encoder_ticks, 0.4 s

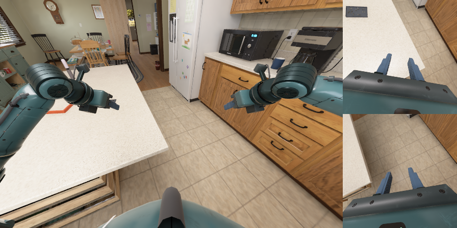R joints 85 67 -72 125 67 -75 -131, 491 -247 262, 63 10 -77, 17 -99 0, 45. L joints 49 51 -26 125 55 -97 -144, 491 247 262, 64 -11 -76, -17 -98 0, 45. Torso joints 346. Base. Head 0 39. Camera 115 1 525, 78 0 -63, 0 -100 0
3018,2812,1228,3468,2805,1192,558,45,2604,2623,1747,3471,2672,944,415,45,346,0,0,2048,2049,2490

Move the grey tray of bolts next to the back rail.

3018,2812,1228,3467,2806,1192,557,45,2605,2622,1746,3470,2672,943,415,45,346,22,-38,2092,2047,2490
